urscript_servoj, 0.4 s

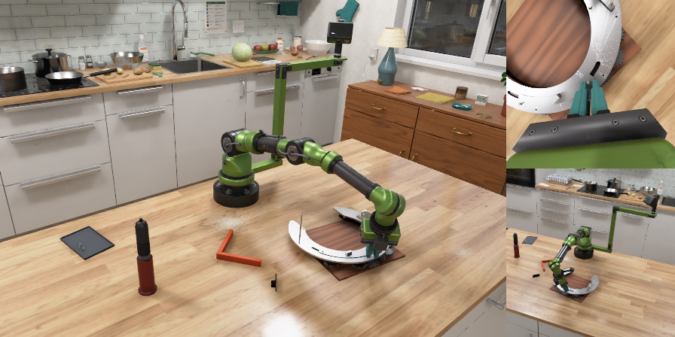R joints -3 72 -3 29 -20 116 5, 555 77 49, -27 26 -93, 69 73 0, 10. Camera 1101 -796 747, -71 56 -42, 61 79 3
servoj([-0.0453, 1.2581, -0.0509, 0.5078, -0.3491, 2.0211, 0.0877])
rq_move(228)

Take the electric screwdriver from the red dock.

servoj([-0.0443, 1.2576, -0.0519, 0.5039, -0.3520, 2.0278, 0.0841])
